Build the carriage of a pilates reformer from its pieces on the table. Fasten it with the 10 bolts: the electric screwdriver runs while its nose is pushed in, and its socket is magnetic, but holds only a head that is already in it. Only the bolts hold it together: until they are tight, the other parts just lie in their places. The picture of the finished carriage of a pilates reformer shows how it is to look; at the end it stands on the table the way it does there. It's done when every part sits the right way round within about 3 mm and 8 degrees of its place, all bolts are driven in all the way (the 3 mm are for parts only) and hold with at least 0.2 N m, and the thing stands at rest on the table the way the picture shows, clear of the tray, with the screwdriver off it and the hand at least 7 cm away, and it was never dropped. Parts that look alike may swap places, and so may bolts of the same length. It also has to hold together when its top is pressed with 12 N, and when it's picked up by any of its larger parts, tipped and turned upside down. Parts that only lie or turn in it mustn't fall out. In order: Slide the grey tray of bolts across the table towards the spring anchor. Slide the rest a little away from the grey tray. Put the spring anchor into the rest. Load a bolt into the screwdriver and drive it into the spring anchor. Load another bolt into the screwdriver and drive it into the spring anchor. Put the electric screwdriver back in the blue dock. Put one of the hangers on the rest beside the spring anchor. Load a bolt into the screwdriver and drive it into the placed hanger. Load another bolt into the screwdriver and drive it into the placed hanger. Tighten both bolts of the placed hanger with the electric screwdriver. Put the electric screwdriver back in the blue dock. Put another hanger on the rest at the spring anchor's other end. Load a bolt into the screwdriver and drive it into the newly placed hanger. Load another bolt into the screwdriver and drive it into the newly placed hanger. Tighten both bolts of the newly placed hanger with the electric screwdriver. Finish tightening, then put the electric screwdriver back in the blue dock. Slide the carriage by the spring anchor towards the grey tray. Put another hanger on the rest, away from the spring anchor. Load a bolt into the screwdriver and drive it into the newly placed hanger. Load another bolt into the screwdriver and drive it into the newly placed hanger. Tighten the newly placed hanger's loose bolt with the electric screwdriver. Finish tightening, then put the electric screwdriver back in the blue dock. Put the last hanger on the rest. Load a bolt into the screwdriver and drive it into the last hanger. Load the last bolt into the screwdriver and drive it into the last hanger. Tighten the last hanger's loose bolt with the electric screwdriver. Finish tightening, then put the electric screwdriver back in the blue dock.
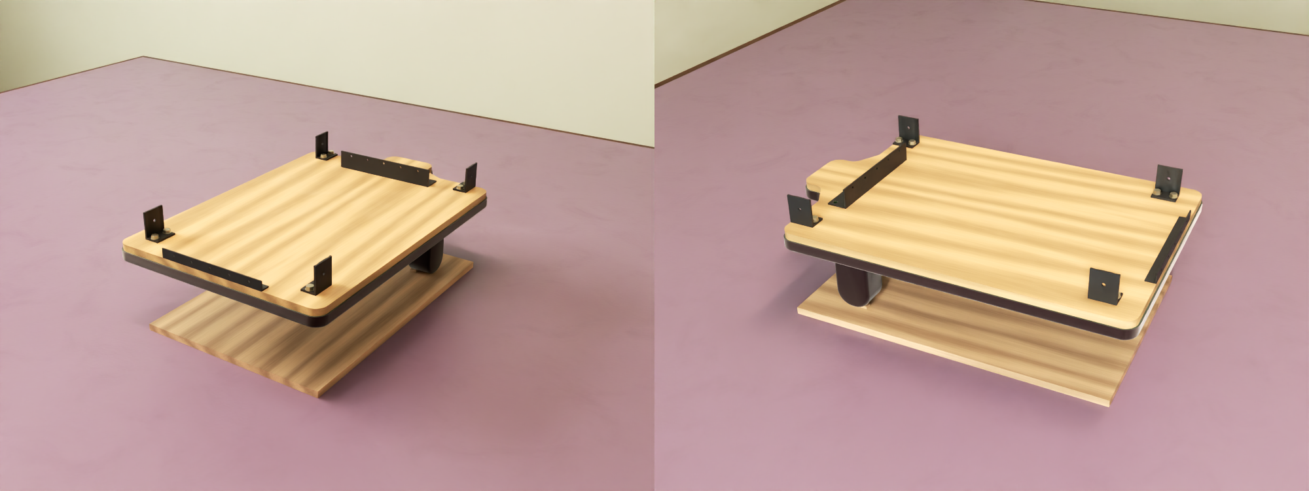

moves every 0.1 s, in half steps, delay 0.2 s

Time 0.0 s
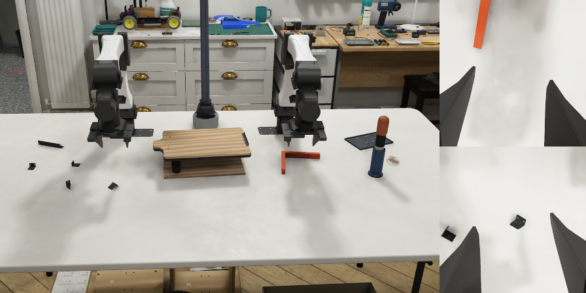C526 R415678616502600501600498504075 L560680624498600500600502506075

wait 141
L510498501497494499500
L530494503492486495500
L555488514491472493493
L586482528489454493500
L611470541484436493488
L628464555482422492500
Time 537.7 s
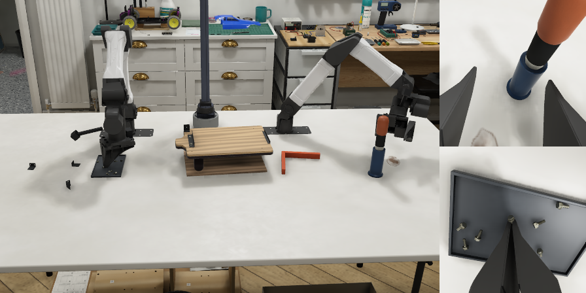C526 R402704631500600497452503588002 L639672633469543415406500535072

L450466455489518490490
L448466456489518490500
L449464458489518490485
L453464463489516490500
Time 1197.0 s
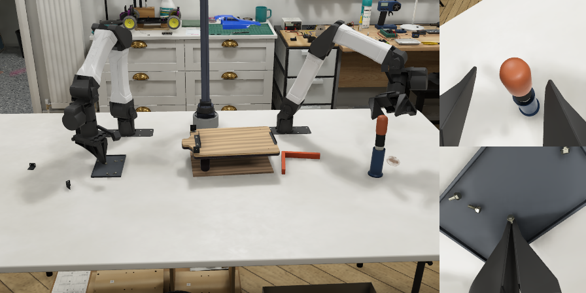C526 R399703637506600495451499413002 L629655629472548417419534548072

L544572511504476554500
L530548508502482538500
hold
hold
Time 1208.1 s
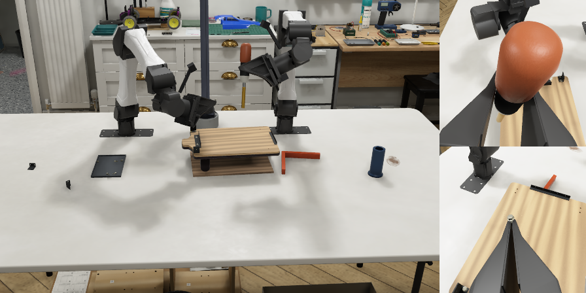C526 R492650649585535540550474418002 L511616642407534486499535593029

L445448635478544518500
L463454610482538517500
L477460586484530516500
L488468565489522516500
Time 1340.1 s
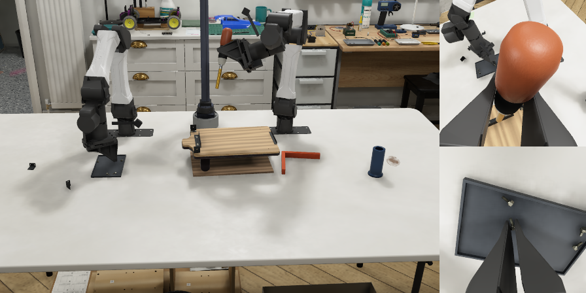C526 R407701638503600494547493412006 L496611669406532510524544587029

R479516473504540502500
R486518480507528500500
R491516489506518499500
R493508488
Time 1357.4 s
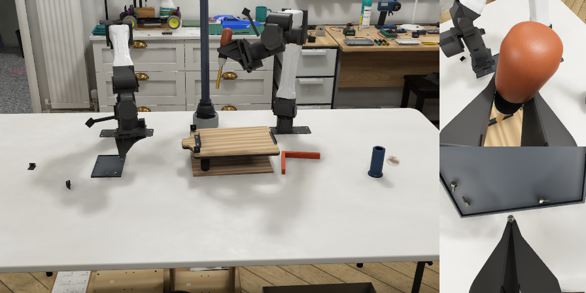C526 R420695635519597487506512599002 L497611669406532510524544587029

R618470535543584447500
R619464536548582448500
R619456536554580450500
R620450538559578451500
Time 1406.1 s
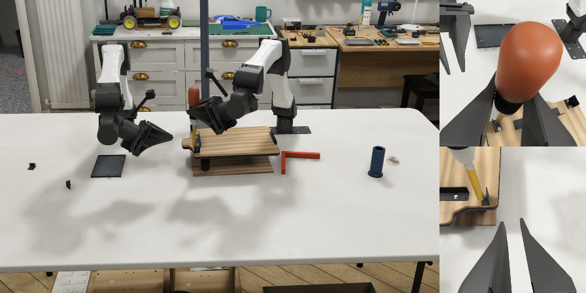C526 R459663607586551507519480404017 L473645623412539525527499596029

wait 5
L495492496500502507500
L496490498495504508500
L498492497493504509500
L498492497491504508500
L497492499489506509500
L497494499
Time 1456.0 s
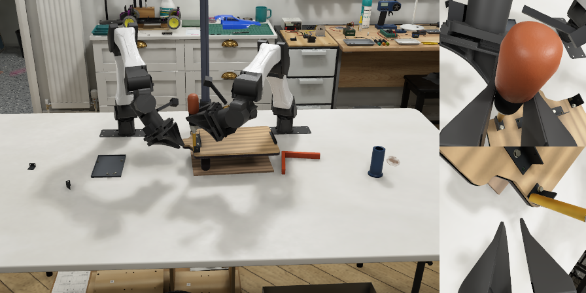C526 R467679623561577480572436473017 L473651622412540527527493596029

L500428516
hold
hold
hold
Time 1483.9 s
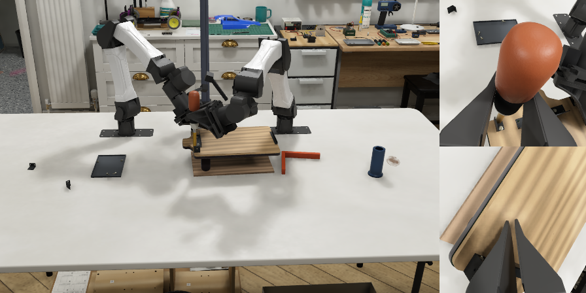C526 R489678661561575475566434465006 L474648624412540525528502596029

R473418455500522477504
R462440436510532482504
R455466424521538488497
R449492418531540493500
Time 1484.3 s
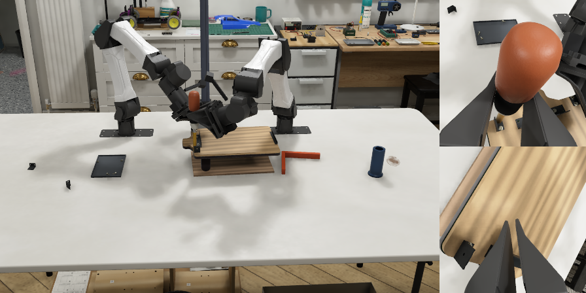C526 R486671656565570469559428463010 L474648624412540525528502596029

R447514422537540496500
R454534434542534501500
R463548452541528503500
R476548472537520504500
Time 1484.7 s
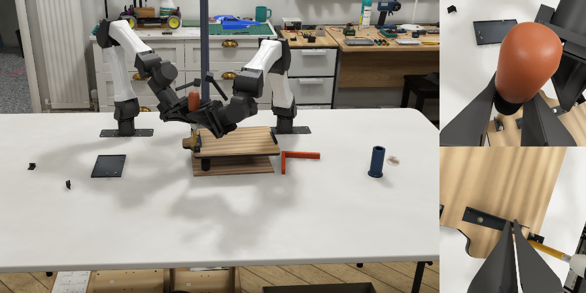C526 R479669644561570462549430448004 L474648624412540525528502596029

R488538488530512503500
R497526495523506500500
R502516496516504500500
R502510496
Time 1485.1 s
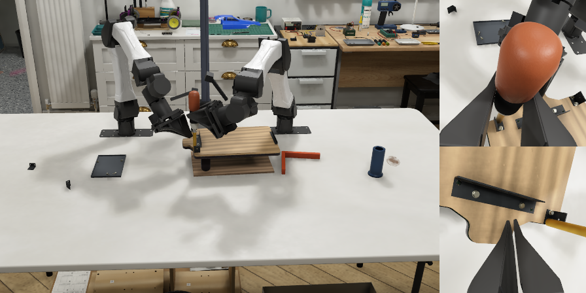C526 R473678638553578467544441432004 L474648624412540525528502596029

R502506496511504498500 L501452509
R500514500513504502500 L501438513492504518500
R496520505515504505500 L504422519488504519500
R491526508516504507500 L507410524484504521500
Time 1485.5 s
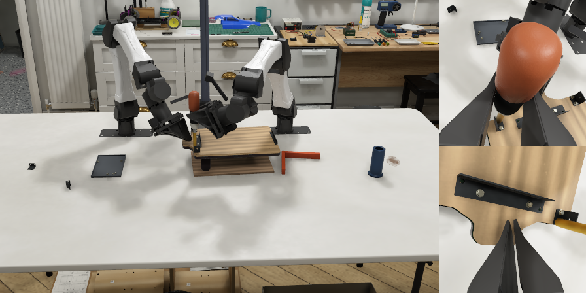C526 R473680638553580470544445429004 L474648624412540525528502596029

R488530512517504509500 L509398527483504522500
R488530512 L510388533478504522500
R489524509513504506500 L511382535476504521500
R498502504507502500500 L511388535476504521500
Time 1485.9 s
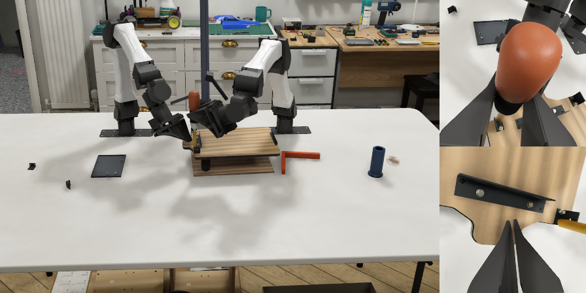C526 R473681638552580471544446428004 L474647624412540524528503596029

R503478498499502494500 L510400533479504519500
R505464497495502491500 L509414527
R505456497491502489500 L507428524
R505454497
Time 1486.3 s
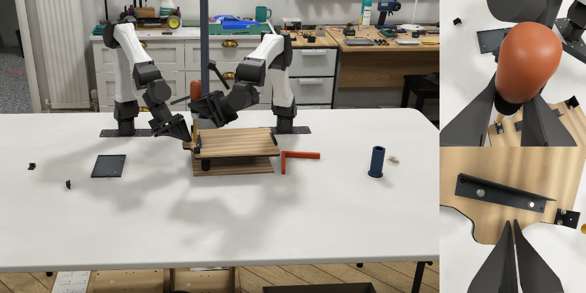C526 R473681638552581471544446428004 L475639626411539522528510596029

hold
hold
hold
hold
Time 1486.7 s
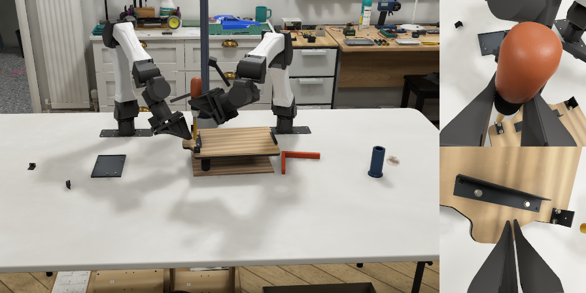C526 R473678638553579469543443430004 L475638627410539521528512595029

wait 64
L506444518490504515500
R503470498494498494500 L510468508499504514500
R502464496490494494504 L514492501509504511500
R500468488488484495500 L517500497513502511500
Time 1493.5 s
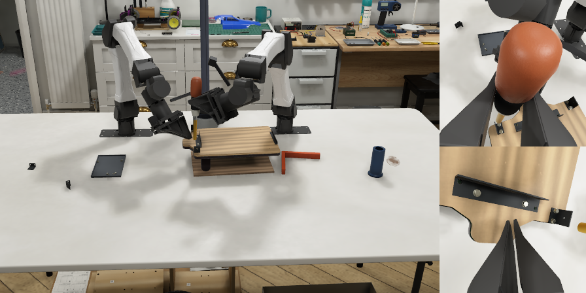C526 R473678638553579469543443430004 L475638627410539521528512595029

R496474477486472499505 L519500496518502510500
R487482459479456503500 L518502494518500510500
R479496445477442509504 L514502496
R471518440477432512500 L510496501513502511500
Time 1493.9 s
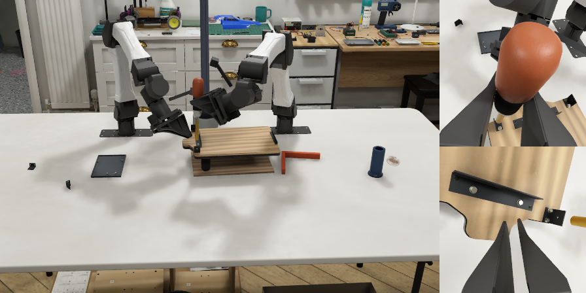C526 R473675636555577468546440434012 L477639626410539521527509596029

R466526446478428511500
R469524463481434507500 L505492504
R474518480483444503500
R485510498
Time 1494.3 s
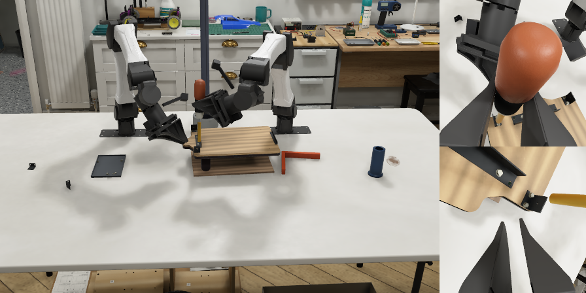C526 R468677623558577474564437457016 L478640625410539522526506596029

R492504507495472499505
hold
R499498503501488497497
hold
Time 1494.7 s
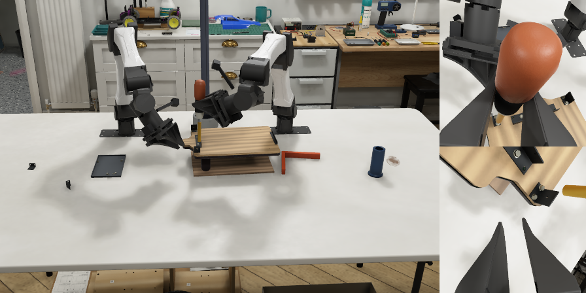C526 R466679623561577479570436469021 L478641625410539522526506596029

hold
hold
hold
hold
hold
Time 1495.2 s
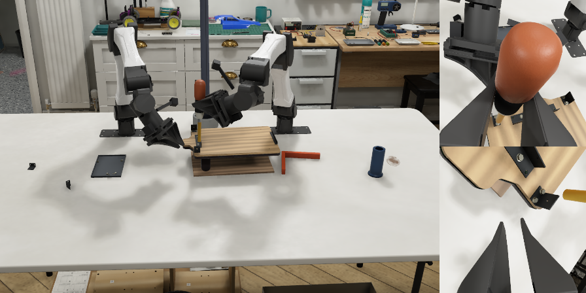C526 R466679624562576480571435472018 L478641625410539522526506596029

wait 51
R500498496507502496500 L500482504505504513500
R500494493517506493500 L498476504499506514500
R502488487530514487500 L498472504
R500480481544522481500 L496472505499506517500
R499470475559528474500 L498470504
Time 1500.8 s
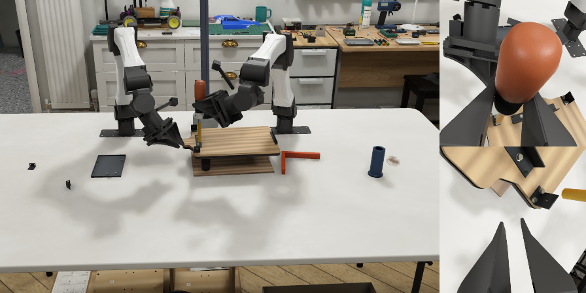C526 R466678623562576481570435471018 L478641625410539522526506596029

R495462473570534470500
R492456470580538466500 L496478500
R490452471588540464500 L496488498505506516500
R488450468591542462500 L494500494506506515500
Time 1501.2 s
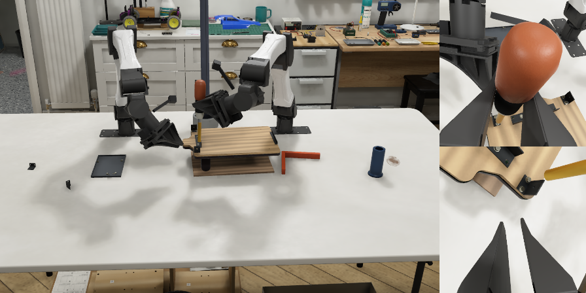C526 R465675618567573488560437450018 L478641626410538522527506596029

R484448465593542461500 L494508490508504514500
R483448464590542463500 L494512490509504511500
R479450461585540463500 L495506491507504512500
R481456465574534468500 L496502493507504512500
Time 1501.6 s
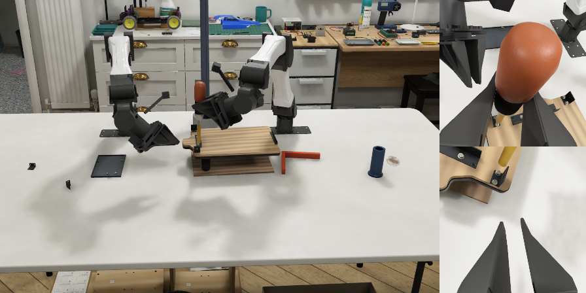C526 R463670612575566498542450425018 L478643625410538523527504596029

R485464471561526473500 L496498493
R490476480544518481500
R496484489531512486500
hold
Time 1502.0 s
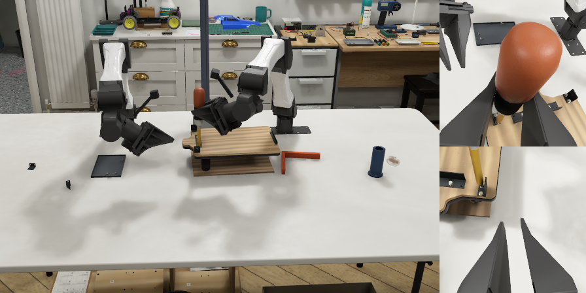C526 R459665607583555504523472407018 L478646624411538525527501596029

hold
hold
hold
hold
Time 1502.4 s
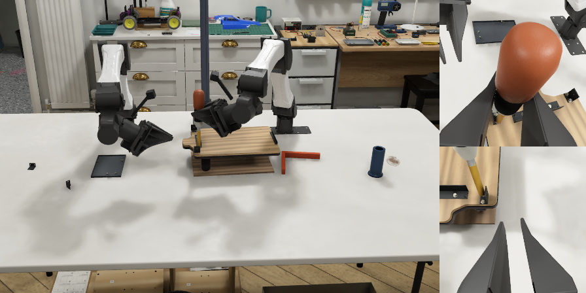C526 R459663607585552506519480404018 L477647623411538525527500596029

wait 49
R499500494505502497500 L498474501
R506498506492496502500 L499460505494502513500
R514500520477490509500 L502446511488502512500
R522508533463480515500 L503442512486502511500
R523520547448474522500 L503442512
R528526555433466528500 L503440512
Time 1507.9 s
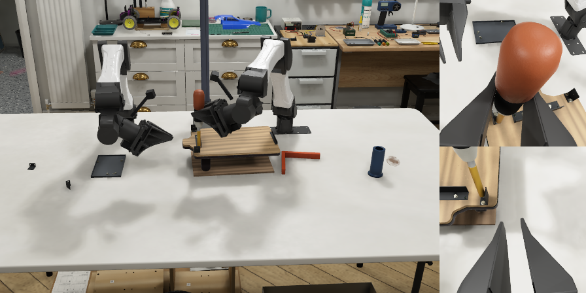C526 R460663607586551507520479404018 L477647623411538525527500596029

R524530553419462532500 L503440512484502512500
R519538547411458534500
R514544538408458536500 L504442514483502510500
R508546530406458537500 L505444513481502511500
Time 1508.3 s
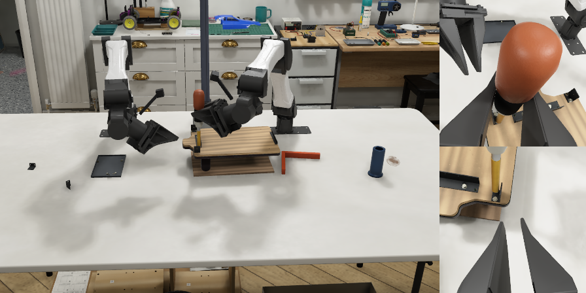C526 R464667615580560506533465413018 L477647624411538525527501596029

R504546523408458536500
R501540513409462535500
R499532505416464531500 L504444514481504511500
R496524498427472527500
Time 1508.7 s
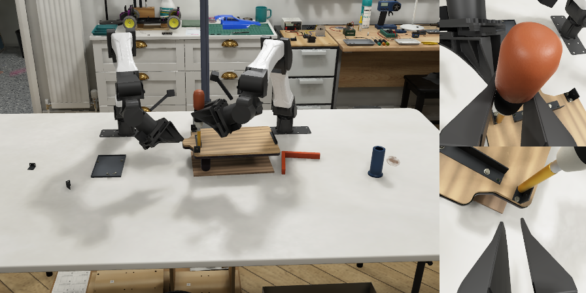C526 R467674623569572496557442441018 L477647623411539525527501596029

R494514490442478520500
R495508487457486514500
hold
hold
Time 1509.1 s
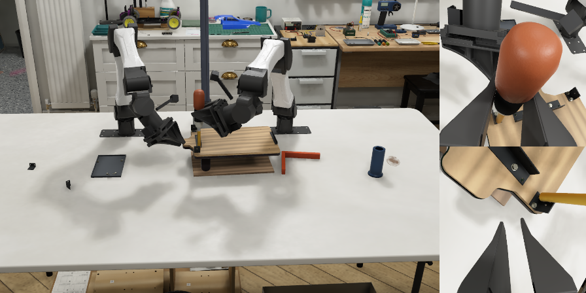C526 R467678626563576486569437465018 L477647624411539525528502596029

hold
R498492497
hold
hold
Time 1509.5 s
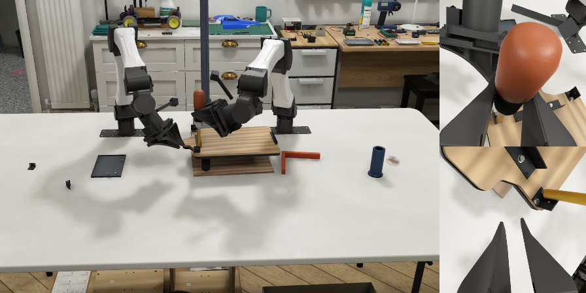C526 R467679624561577481571436471018 L477647624411539525528503596029

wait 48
L502446511487500510500
L502446511492500510500
hold
L503444510
L503444510490500511500
L502442511
hold
hold
L503444510492500510500
L502444508
hold
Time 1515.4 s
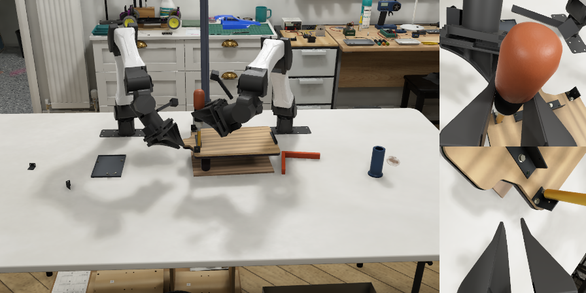C526 R467679624561577481572436472018 L477647624411539524528502596029

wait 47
L501446509
hold
hold
L503444510
L502444511490500511500
L502442511
hold
L503444510491500508500
hold
hold
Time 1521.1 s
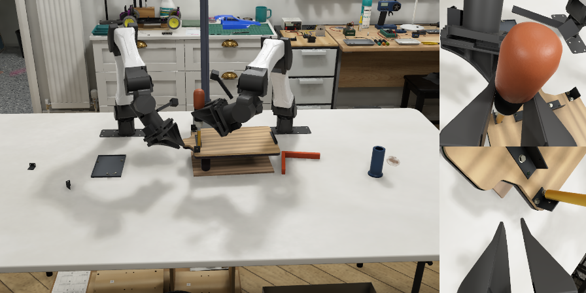C526 R467679624561577481572436472018 L477647624411539524527502596029

L502442511492498510500
L502442511
hold
hold
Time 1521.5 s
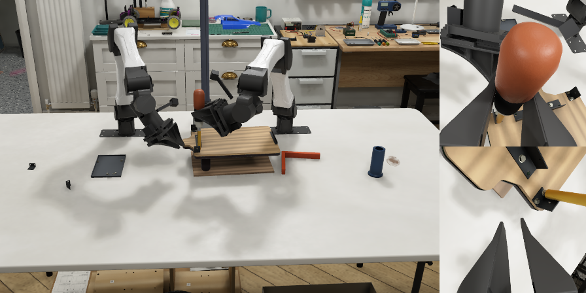C526 R467679624561577481572436472018 L477647624411539524527502596029

hold
hold
hold
hold
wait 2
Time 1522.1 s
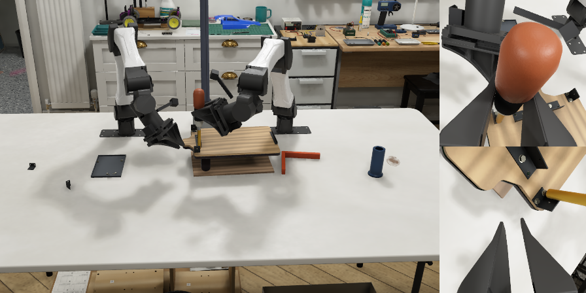C526 R467679624561577481572436472018 L477646623411539524526501596029

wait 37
L502450511
L500464504492502510500
L497478499497504511500
L496482498
hold
hold
L496480500495504512500
L495482499497504511500
L496486498
L495488496
L495490496499504510500
L495490496
hold
hold
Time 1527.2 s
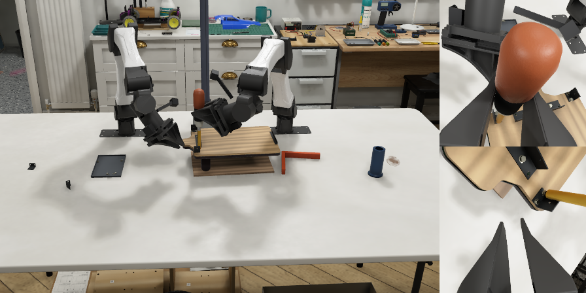C526 R467679624561577481572436472018 L477647623411539524527501596029

L496482498
hold
hold
hold
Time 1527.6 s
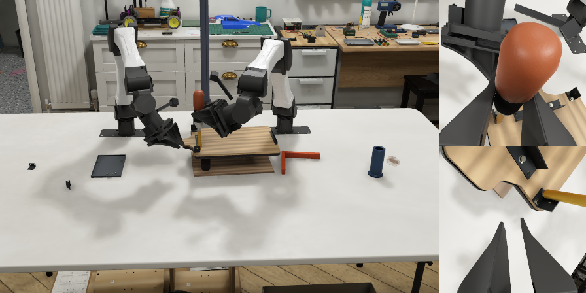C526 R467679624561577481572436472018 L477648623411539524527501596029

hold
hold
hold
hold
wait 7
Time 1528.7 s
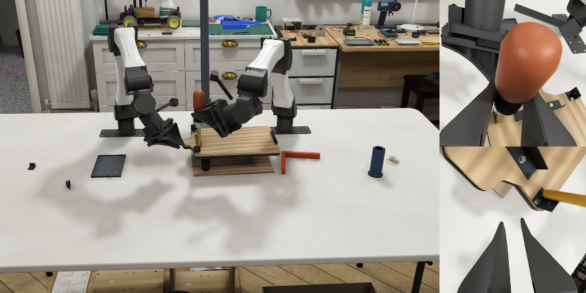C526 R467679624561577481572436472018 L477648623411539524527501596029

hold
hold
hold
hold
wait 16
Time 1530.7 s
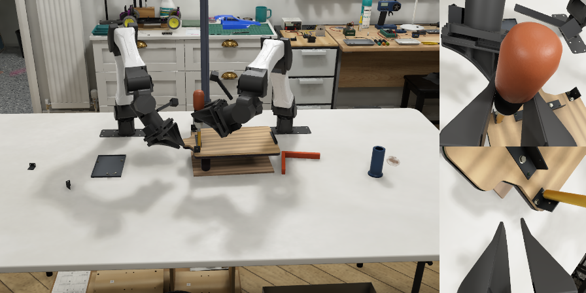C526 R467679624561577481572436472018 L477648623411539524527501596029

hold
hold
hold
hold
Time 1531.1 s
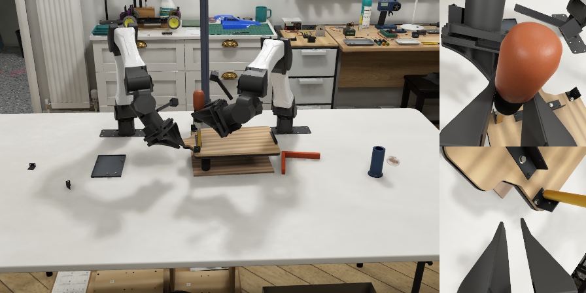C526 R467679624561577481572436472018 L477648623411539524527501596029

hold
hold
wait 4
L497472499497502511500
L497448507495502515500
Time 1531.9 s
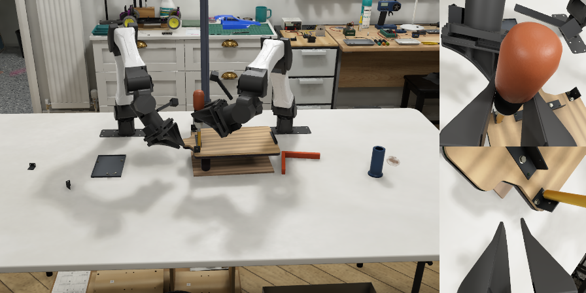C526 R467679624561577481572436472018 L477648623411539524527501596029

L497434511493502516500
L498432513
L500430512
L501430513491502517500
